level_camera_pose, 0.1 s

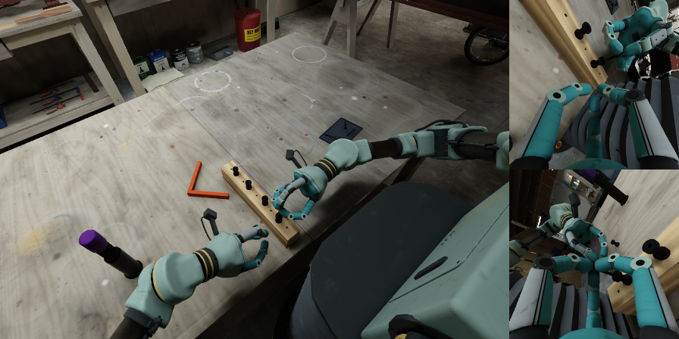R 31 538 297, -78 12 -61, 10 99 7, 5, tips 0 -11 132, 9 5 132, -9 5 132. L -11 568 237, 67 53 53, 41 -85 33, 11, tips 0 14 147, 12 -6 147, -12 -6 146. Base. Camera 661, -4 78 62, 100 5 0
R508634324422512439510599507005t500500500i500500500m500500500 L497642309567553553541415533011t500500500i500500500m500500500 B500500500

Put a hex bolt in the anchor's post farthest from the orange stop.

R508635324422512439510599507000t500504497i497497498m503497498 L497642309567553553541415533012
